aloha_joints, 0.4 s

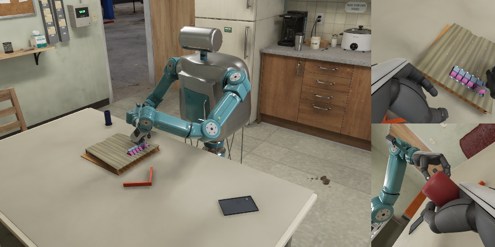R joints 19 34 -27 104 118 -53 10, 388 -53 166, -50 87 -2, 87 50 -5, 0, tips 35 65 102, 20 39 66, 6 39 65. L joints 65 13 -37 75 70 -99 34, 510 35 179, -66 -34 -68, -74 44 50, 14, tips 15 -26 124, 15 -68 125, 7 -44 74. Torso joints 268. Base. Camera 1226 1206 899, -58 -69 -43, -76 65 -3
[1.129, 0.218, -0.638, 1.312, 1.220, -1.722, 0.600, 0.15, 0.015, -0.026, 0.124, 0.015, -0.068, 0.125, 0.007, -0.044, 0.074, 0.325, 0.602, -0.472, 1.814, 2.059, -0.932, 0.177, 0.00, 0.035, 0.065, 0.102, 0.020, 0.039, 0.066, 0.006, 0.039, 0.065, 0.268, 0.000, 0.000, 0.000]

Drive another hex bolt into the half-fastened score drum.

[1.129, 0.218, -0.638, 1.311, 1.220, -1.722, 0.600, 0.15, 0.015, -0.027, 0.124, 0.015, -0.068, 0.125, 0.006, -0.044, 0.074, 0.319, 0.595, -0.472, 1.804, 2.066, -0.935, 0.172, 0.00, 0.034, 0.066, 0.102, 0.021, 0.048, 0.058, 0.006, 0.047, 0.057, 0.268, 0.000, 0.000, 0.000]
